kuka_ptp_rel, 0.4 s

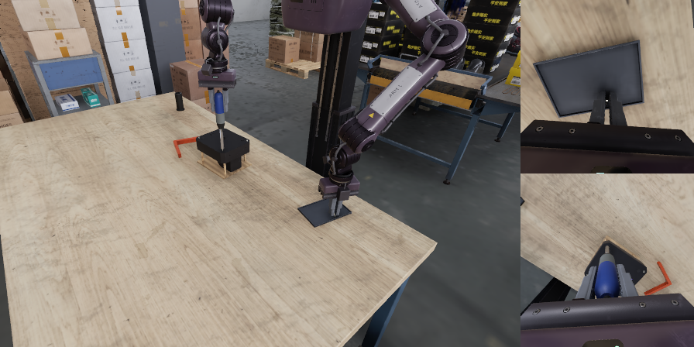R joints 96 9 -118 85 -64 8 121, 480 -16 1037, -1 0 -100, 71 -71 0, 30. L joints 21 59 -70 78 -41 -21 155, 323 383 776, -1 1 -100, -88 48 1, 6. Torso joints 921. Base. Camera 962 785 1394, -53 -64 -55, -78 63 1

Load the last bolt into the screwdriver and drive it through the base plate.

R: GRIP(0.0)
L: PTP_REL {A1 -0.29, A2 -0.11, A3 0.10, A4 1.13, A5 -0.08, A6 -0.99, A7 0.72}
L: GRIP(6.8)
